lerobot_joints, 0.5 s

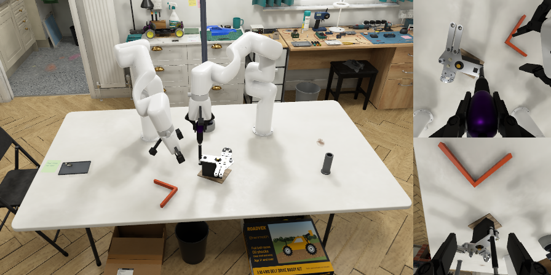R joints -46 6 62 120 14 59 78, 497 -160 955, -10 27 -96, -94 -35 0, 80. L joints 34 8 14 97 -2 73 -132, 422 -53 1051, 2 -3 -100, 0 -100 3, 35. Camera 1769 -90 1938, -82 4 -58, 6 100 -2
{"right_j1.pos": -46.0, "right_j2.pos": 6.1, "right_j3.pos": 61.5, "right_j4.pos": 120.2, "right_j5.pos": 13.5, "right_j6.pos": 58.7, "right_j7.pos": 78.2, "right_grip.pos": 90, "left_j1.pos": 33.9, "left_j2.pos": 8.2, "left_j3.pos": 13.6, "left_j4.pos": 97.2, "left_j5.pos": -1.6, "left_j6.pos": 73.0, "left_j7.pos": -132.1, "left_grip.pos": 40}

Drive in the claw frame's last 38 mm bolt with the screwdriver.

{"right_j1.pos": -46.0, "right_j2.pos": 6.1, "right_j3.pos": 61.5, "right_j4.pos": 120.2, "right_j5.pos": 13.6, "right_j6.pos": 58.7, "right_j7.pos": 78.1, "right_grip.pos": 90, "left_j1.pos": 33.8, "left_j2.pos": 8.3, "left_j3.pos": 13.7, "left_j4.pos": 95.3, "left_j5.pos": -1.3, "left_j6.pos": 74.7, "left_j7.pos": -132.1, "left_grip.pos": 0}
